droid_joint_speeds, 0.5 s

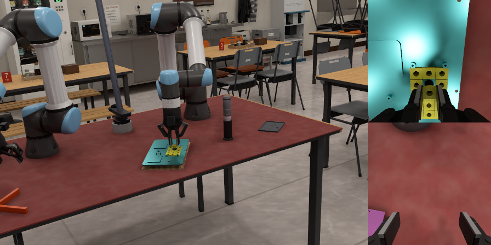R joints -50 6 119 91 94 170, 354 -590 868, -41 37 -83, 64 77 3, 79. L joints 28 19 112 132 90 172, 469 49 825, 1 0 -100, 59 80 0, 19. Camera 1955 -728 1427, -83 47 -30, 50 86 -6

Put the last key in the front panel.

[-0.64, -0.38, 0.55, 0.96, 0.00, -0.34, 0.06, 0.00, 0.00, 0.00, 0.00, 0.00, 0.00, 0.85]
